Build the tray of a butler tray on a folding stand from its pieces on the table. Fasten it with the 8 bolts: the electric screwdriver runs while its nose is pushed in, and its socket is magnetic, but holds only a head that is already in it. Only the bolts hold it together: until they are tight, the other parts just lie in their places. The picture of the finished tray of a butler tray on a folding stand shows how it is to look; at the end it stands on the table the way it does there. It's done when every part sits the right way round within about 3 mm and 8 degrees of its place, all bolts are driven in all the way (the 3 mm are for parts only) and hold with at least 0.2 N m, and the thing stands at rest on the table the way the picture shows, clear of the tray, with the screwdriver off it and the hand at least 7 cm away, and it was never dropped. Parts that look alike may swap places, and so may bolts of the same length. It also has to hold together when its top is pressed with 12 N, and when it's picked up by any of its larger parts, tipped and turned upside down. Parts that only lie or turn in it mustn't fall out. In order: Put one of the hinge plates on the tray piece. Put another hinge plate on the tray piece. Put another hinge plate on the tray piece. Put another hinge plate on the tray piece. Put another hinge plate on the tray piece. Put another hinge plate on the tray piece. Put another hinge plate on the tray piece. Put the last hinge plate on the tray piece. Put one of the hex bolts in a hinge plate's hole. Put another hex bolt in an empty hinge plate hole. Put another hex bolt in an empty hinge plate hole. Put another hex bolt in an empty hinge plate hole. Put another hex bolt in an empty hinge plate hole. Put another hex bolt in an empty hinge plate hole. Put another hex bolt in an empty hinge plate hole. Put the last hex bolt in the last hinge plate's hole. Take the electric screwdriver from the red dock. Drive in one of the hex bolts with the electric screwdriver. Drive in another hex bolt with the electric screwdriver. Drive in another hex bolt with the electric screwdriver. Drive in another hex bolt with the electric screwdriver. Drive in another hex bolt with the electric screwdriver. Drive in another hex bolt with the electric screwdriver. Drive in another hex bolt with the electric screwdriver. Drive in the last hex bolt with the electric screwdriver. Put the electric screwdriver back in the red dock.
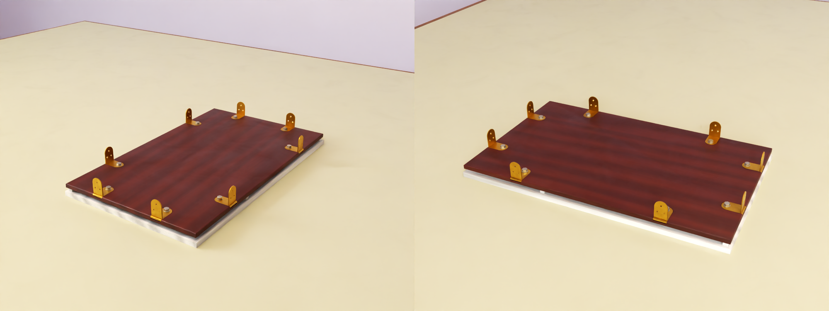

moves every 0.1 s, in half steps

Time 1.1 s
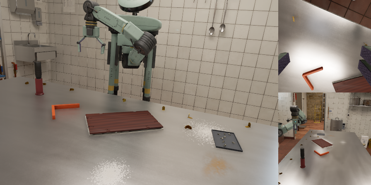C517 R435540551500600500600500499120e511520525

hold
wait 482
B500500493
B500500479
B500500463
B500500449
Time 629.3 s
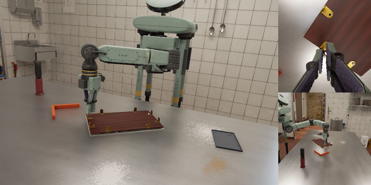C517 R454590458500600499581500442005e539534487

R508504499506520504500
R502502499503510501500
hold
hold
hold
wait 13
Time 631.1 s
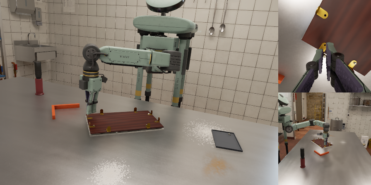C517 R455590458499600501577502436005e541535487

R508504507
R514512516501500502500
R513520514
R507524506
R503522501
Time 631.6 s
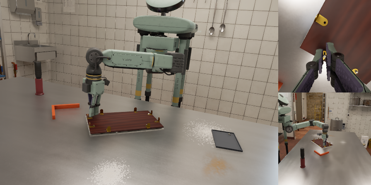C517 R457595460498600502577503436005e544537487

R500512500
R500506500
R500506500
hold
hold
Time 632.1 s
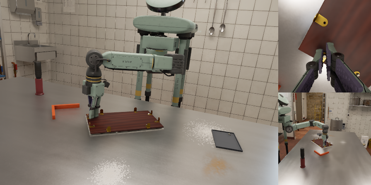C517 R457596460498600502577503436005e544538487

hold
hold
hold
hold
hold
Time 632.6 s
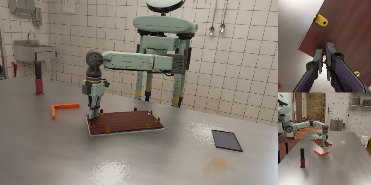C517 R457596460498600502577503436005e544538487

hold
hold
hold
hold
hold
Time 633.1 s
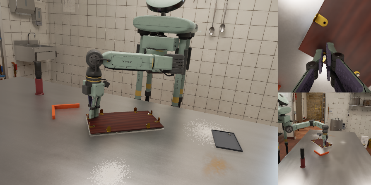C517 R457596460498600502577503436005e544538487

hold
hold
R500500500501500502500
R499500498502500504500
hold
